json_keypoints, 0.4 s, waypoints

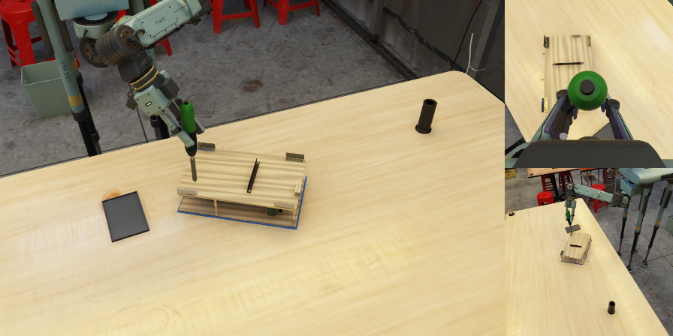R 794 131 1011, 31 44 -84, 82 -57 1, 30. Base. Camera 1669 -11 1713, -69 23 -68, 34 94 -3
{"arm": {"points": [756.0, 79.0, 1111.9, 773.0, 145.6, 1010.3, 814.1, 116.9, 1010.8]}, "base": [0.0, 0.0, 0.000]}

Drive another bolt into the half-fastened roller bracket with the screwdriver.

{"arm": {"points": [762.4, 68.7, 1102.5, 792.5, 128.4, 1002.3, 809.7, 115.5, 1002.1]}}
